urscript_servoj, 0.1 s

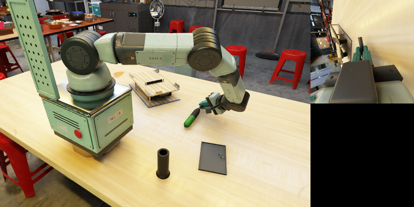R joints 65 83 27 70 26 62 -63, 450 -286 32, 37 76 -53, 4 -59 -81, 11. Camera -430 -567 579, 72 46 -51, 54 -84 -1
servoj([1.1261, 1.4445, 0.4677, 1.2300, 0.4467, 1.0762, -1.1059])
rq_move(226)

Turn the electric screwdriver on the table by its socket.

servoj([1.1210, 1.4096, 0.4608, 1.2800, 0.4385, 1.0062, -1.1210])
rq_move(255)
